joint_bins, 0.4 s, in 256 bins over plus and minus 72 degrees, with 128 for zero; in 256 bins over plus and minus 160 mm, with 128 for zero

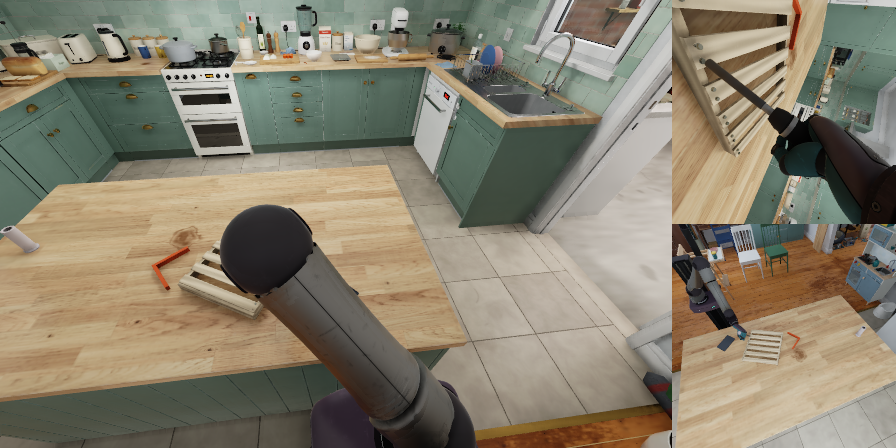R joints -51 45 -22 105 26 -25 -74, 606 249 159, 73 -43 -53, 45 89 -11, 0, tips 35 64 102, 20 38 67, 6 37 67, -10 33 62, -22 32 60. Torso joints 679. Base. Camera 24 144 807, 70 -9 -71, -13 -99 0

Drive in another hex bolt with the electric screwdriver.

97 134 111 136 158 107 108 0 128 128 128 128 128 128 128 128 128 128 128 128 128 128 128 128 128 128 128
